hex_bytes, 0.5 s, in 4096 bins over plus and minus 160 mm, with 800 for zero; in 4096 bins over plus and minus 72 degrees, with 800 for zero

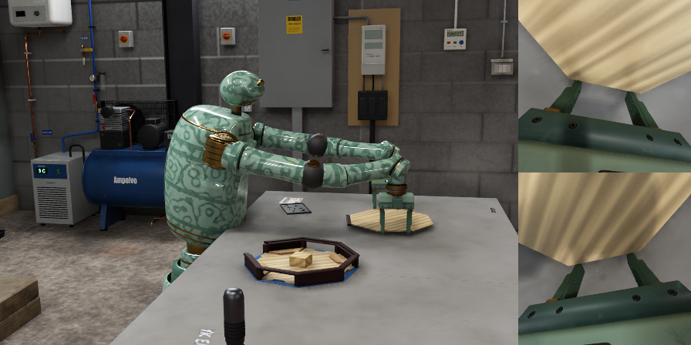R 443 589 1987, -1 100 -3, 100 0 -9, 74. L 472 588 2285, 0 100 3, -100 0 9, 75. Base. Camera 1373, 0 19 98, 100 2 0

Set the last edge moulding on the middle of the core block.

7F67F965680080080053B7FD80366980080080052A800800800
